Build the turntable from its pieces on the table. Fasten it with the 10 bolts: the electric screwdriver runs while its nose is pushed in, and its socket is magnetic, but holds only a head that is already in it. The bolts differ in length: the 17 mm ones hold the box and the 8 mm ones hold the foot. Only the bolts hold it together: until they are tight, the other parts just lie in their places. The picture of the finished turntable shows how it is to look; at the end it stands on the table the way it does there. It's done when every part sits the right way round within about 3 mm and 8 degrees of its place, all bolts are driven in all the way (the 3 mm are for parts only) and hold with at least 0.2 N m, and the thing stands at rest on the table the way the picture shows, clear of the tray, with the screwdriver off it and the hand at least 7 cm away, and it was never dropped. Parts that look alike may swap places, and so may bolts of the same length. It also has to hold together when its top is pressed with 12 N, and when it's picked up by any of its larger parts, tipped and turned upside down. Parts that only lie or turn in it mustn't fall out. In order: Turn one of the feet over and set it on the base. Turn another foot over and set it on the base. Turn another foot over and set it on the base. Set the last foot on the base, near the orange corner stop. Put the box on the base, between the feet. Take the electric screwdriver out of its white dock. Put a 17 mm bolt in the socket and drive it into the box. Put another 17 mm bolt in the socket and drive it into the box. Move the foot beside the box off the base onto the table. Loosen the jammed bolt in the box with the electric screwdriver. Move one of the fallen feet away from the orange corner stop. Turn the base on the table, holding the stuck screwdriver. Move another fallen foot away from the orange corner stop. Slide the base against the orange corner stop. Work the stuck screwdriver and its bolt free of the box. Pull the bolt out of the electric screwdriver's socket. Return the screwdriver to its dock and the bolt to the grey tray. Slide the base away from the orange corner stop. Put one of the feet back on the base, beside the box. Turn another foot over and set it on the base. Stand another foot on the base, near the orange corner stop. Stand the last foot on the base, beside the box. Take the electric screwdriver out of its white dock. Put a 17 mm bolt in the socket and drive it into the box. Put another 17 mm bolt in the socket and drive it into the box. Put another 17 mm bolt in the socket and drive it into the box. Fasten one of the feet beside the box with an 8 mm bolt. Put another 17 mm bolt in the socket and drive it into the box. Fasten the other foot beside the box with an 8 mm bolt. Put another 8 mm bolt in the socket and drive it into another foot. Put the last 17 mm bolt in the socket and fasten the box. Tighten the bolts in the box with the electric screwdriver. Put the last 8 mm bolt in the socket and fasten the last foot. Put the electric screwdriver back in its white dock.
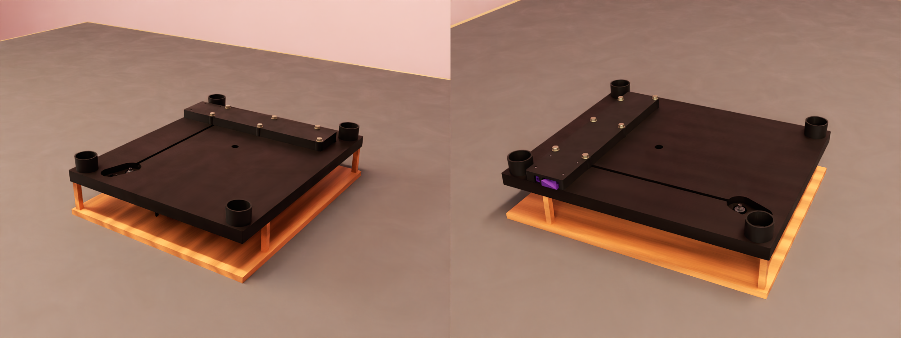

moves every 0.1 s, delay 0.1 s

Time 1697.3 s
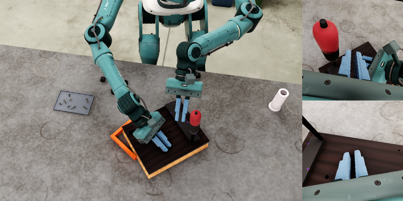C557 R516753363560566454440498420011e452709454 L525716367488567427403506522010e586689458

hold
hold
R500502500 L500498503
R500497500 L502491510
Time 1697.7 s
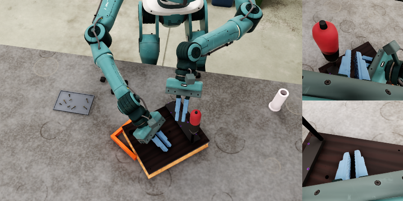C557 R516753363560566454441498420011e452709454 L525715367488567427403506522010e587689458

R500501500500500500500 L500502497
hold
R500501499
hold
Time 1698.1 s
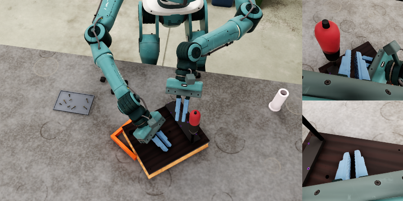C557 R516753363560566454441498420011e452709454 L525716367488567427403507522010e586689458

hold
hold
L500500500
hold
